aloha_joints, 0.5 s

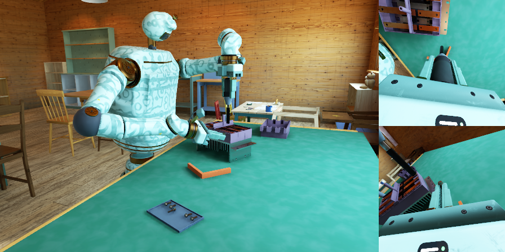R joints 38 65 -60 129 7 -20 75, 477 -142 151, 68 68 -29, 63 -74 -25, 4. L joints 105 -3 -73 74 142 -137 4, 479 -62 306, 0 0 -100, 82 -57 0, 37. Torso joints 277. Base. Camera 800 -1144 445, -41 88 -23, 91 41 -1
[1.829, -0.045, -1.279, 1.295, 2.480, -2.393, 0.079, 0.33, 0.668, 1.129, -1.048, 2.244, 0.127, -0.349, 1.313, 0.03, 0.277, 0.000, 0.000, 0.000]

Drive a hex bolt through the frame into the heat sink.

[1.832, -0.045, -1.279, 1.295, 2.482, -2.394, 0.080, 0.24, 0.644, 0.924, -1.033, 2.182, -0.090, -0.395, 1.165, 0.00, 0.277, 0.000, 0.000, 0.000]
